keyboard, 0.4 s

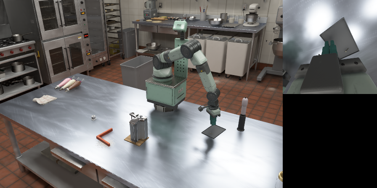R 454 905 1406, 9 99 5, 31 2 -95, 6. Camera 947, -2 43 90, 100 4 0

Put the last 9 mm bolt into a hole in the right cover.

> a34 r14 s7 i1 e14 j7 x6
